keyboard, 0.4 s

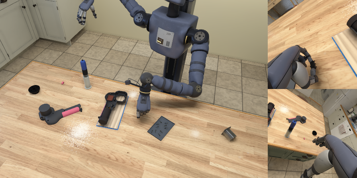R -294 641 1308, 0 100 0, -61 0 -79, 96, tips 15 -12 123, 21 106 124, 4 106 125, -13 107 122, -28 104 102. L 34 960 771, -8 99 14, 9 -13 99, 10, tips 16 -29 106, 18 -64 108, 6 -45 62, -10 -43 56, -22 -42 51. Base. Camera 1016, 0 70 71, 100 0 0

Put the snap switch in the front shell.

L> a80 r8 w38 k4 e3 l2 x10
